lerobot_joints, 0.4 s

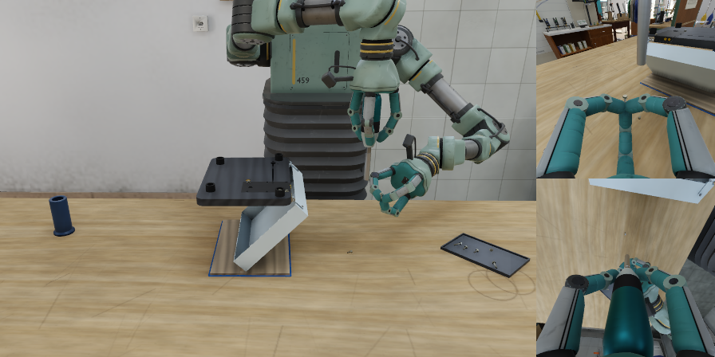R joints 105 -4 -94 59 -111 112 47, 549 80 262, 0 2 -100, -93 36 0, 22, tips 0 -19 146, 20 12 147, -13 9 146. L joints 27 46 -44 114 -140 25 -65, 547 108 118, 67 -71 -23, -58 -69 44, 0, tips 0 8 131, 7 -5 131, -7 -4 130. Torso joints 319. Base. Camera 1416 -90 515, -93 -4 -37, -4 100 -1
{"right_j1.pos": 105.1, "right_j2.pos": -3.9, "right_j3.pos": -94.0, "right_j4.pos": 59.3, "right_j5.pos": -111.0, "right_j6.pos": 112.1, "right_j7.pos": 47.3, "right_grip.pos": 16, "right_thumb_x.pos": 0.0, "right_thumb_y.pos": -19.0, "right_thumb_z.pos": 146.0, "right_index_x.pos": 20.0, "right_index_y.pos": 12.0, "right_index_z.pos": 146.6, "right_middle_x.pos": -12.7, "right_middle_y.pos": 8.7, "right_middle_z.pos": 145.9, "left_j1.pos": 27.1, "left_j2.pos": 45.8, "left_j3.pos": -44.4, "left_j4.pos": 114.3, "left_j5.pos": -139.8, "left_j6.pos": 25.1, "left_j7.pos": -64.8, "left_grip.pos": 0, "left_thumb_x.pos": 0.0, "left_thumb_y.pos": 7.7, "left_thumb_z.pos": 131.1, "left_index_x.pos": 6.6, "left_index_y.pos": -4.7, "left_index_z.pos": 130.9, "left_middle_x.pos": -6.9, "left_middle_y.pos": -4.3, "left_middle_z.pos": 130.2, "t1.pos": 319.2, "forward.pos": 0.0, "left.pos": 0.0, "turn_left.pos": 0.0}

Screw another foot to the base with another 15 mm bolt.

{"right_j1.pos": 103.0, "right_j2.pos": -4.0, "right_j3.pos": -93.3, "right_j4.pos": 60.1, "right_j5.pos": -112.7, "right_j6.pos": 111.4, "right_j7.pos": 49.2, "right_grip.pos": 5, "right_thumb_x.pos": 0.0, "right_thumb_y.pos": 6.8, "right_thumb_z.pos": 131.0, "right_index_x.pos": -12.1, "right_index_y.pos": -8.8, "right_index_z.pos": 122.6, "right_middle_x.pos": 16.3, "right_middle_y.pos": -9.3, "right_middle_z.pos": 121.9, "left_j1.pos": 20.3, "left_j2.pos": 38.4, "left_j3.pos": -39.7, "left_j4.pos": 112.8, "left_j5.pos": -143.7, "left_j6.pos": 17.3, "left_j7.pos": -63.8, "left_grip.pos": 0, "left_thumb_x.pos": 0.0, "left_thumb_y.pos": 6.6, "left_thumb_z.pos": 130.5, "left_index_x.pos": 4.2, "left_index_y.pos": -2.2, "left_index_z.pos": 128.5, "left_middle_x.pos": -5.0, "left_middle_y.pos": -3.2, "left_middle_z.pos": 129.1, "t1.pos": 319.7, "forward.pos": 0.0, "left.pos": -0.1, "turn_left.pos": 0.0}
